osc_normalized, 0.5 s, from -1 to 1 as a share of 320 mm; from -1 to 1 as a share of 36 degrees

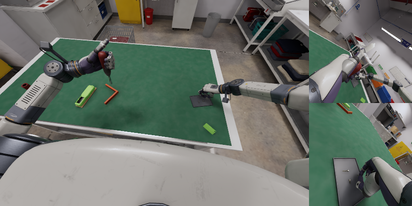R 585 -276 21, 6 7 -100, 46 89 9, 0, tips 18 40 105, 19 53 107, 6 44 67, -10 41 60, -21 40 54. L 444 226 371, -16 -99 0, -99 16 0, 0, tips 67 -95 78, 22 -42 85, 5 -37 79, -11 -35 75, -29 -49 79. Base. Head 9 60. Camera 116 10 654, 49 7 -87, 15 -99 0

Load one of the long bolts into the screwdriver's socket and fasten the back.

[0.002, 0.000, 0.013, 0.000, 0.000, 0.000, 1.00, 0.000, 0.007, -0.003, 0.001, -0.008, -0.004, 0.000, 0.003, -0.011, 0.000, 0.006, -0.011, -0.001, 0.004, -0.006, 0.000, 0.000, 0.000, 0.000, 0.000, 0.000, 1.00, 0.000, 0.000, 0.000, 0.000, 0.000, 0.000, 0.000, 0.000, 0.000, 0.000, 0.000, 0.000, 0.000, 0.000, 0.000, 0.000, 0.000, 0.000, 0.000, 0.000]
